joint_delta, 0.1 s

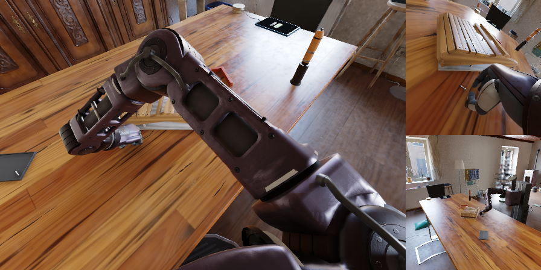R joints 102 -10 -129 82 82 -81 161, 517 51 18, 19 9 -98, 43 -90 0, 5, tips 14 27 90, 15 52 91, 6 36 62, -8 34 55, -18 33 50. Torso joints 545. Base. Head -24 53. Camera 119 -31 498, 55 -24 -80, -41 -91 0

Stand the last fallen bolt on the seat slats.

R499501498500495505494499t500500500i500499500m500500500r500500500l500500500 B500500500
